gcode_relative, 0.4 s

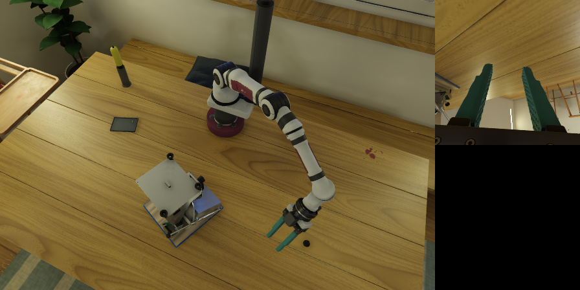R 449 370 94, 53 -29 -79, 62 77 14, 42. Camera 768 315 1054, -51 -23 -83, -41 91 -1

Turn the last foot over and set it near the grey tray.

G91 G1 X-36.1 Y56.2 Z-17.5 A-7.9 B-4.3 C13.9 S41.9
